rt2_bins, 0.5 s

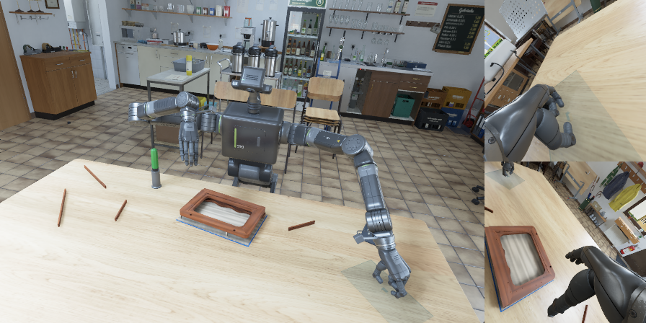R 400 -173 252, 0 0 -100, 91 42 0, 96, tips 15 -12 123, 21 106 124, 4 106 125, -13 107 122, -28 104 102. L 646 581 18, 2 2 -100, -79 -62 -3, 20, tips 16 -23 106, 17 -71 108, 6 -43 74, -10 -40 66, -22 -39 60. Base. Camera 1396 213 779, -88 -16 -45, -22 97 7

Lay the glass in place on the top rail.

0 128 128 128 128 128 128 0 128 128 128 128 128 128 128 128 128 128 128 128 128 128 128 126 127 115 128 128 128 202 128 128 128 128 128 128 128 128 128 128 128 128 128 128 128 128 128 128
